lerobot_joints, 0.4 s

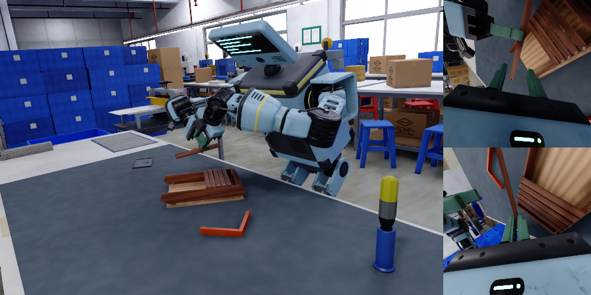R joints 103 40 -68 112 -81 63 66, 475 -35 184, -1 70 -71, 0 -71 -70, 5. L joints 112 35 -69 97 107 -67 -121, 534 31 234, 0 -71 -71, 0 71 -71, 42. Torso joints 357. Base. Camera 1129 1002 513, -56 -79 -27, -80 59 -8
{"right_j1.pos": 103.4, "right_j2.pos": 40.3, "right_j3.pos": -67.7, "right_j4.pos": 111.7, "right_j5.pos": -80.8, "right_j6.pos": 63.2, "right_j7.pos": 65.8, "right_grip.pos": 4, "left_j1.pos": 112.2, "left_j2.pos": 34.7, "left_j3.pos": -69.1, "left_j4.pos": 97.0, "left_j5.pos": 107.1, "left_j6.pos": -67.4, "left_j7.pos": -120.8, "left_grip.pos": 38, "t1.pos": 356.6, "forward.pos": 0.0, "left.pos": 0.0, "turn_left.pos": 0.0}

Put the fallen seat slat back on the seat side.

{"right_j1.pos": 103.4, "right_j2.pos": 40.3, "right_j3.pos": -67.7, "right_j4.pos": 111.7, "right_j5.pos": -80.8, "right_j6.pos": 63.2, "right_j7.pos": 65.7, "right_grip.pos": 0, "left_j1.pos": 111.2, "left_j2.pos": 33.2, "left_j3.pos": -69.9, "left_j4.pos": 96.7, "left_j5.pos": 105.4, "left_j6.pos": -66.0, "left_j7.pos": -120.2, "left_grip.pos": 27, "t1.pos": 356.6, "forward.pos": 0.0, "left.pos": 0.0, "turn_left.pos": 0.0}
